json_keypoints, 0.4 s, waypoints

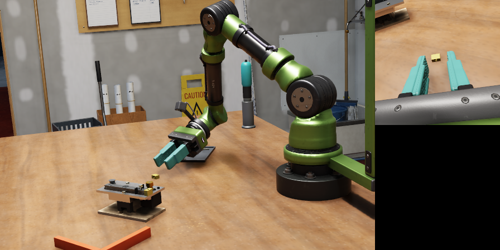R 297 -263 35, 80 45 -41, 49 -87 0, 32. Camera 561 1185 455, -22 -95 -22, -97 24 -7
{"arm": {"points": [201.8, -316.3, 83.6, 284.7, -239.8, 34.9, 310.3, -285.5, 35.0]}}

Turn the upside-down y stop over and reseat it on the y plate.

{"arm": {"points": [224.5, -298.8, 76.1, 306.6, -221.6, 27.3, 332.7, -267.0, 27.4]}}
